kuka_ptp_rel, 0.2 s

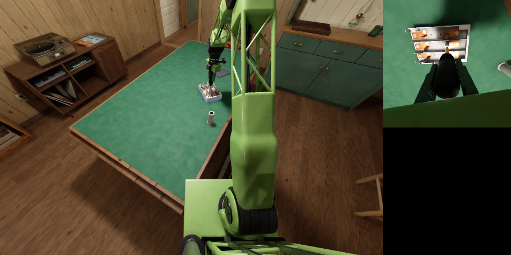R joints -3 44 94 0 42 63, 911 43 159, 1 -1 -100, -86 -51 0, 37. Torso joints 622. Base. Head 0 54. Camera 13 195 773, 59 0 -81, 0 -100 0

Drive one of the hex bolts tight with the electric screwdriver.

PTP_REL {A1 -0.01, A2 0.12, A3 -0.04, A4 -0.01, A5 -0.05, A6 0.02}
GRIP(0.5)
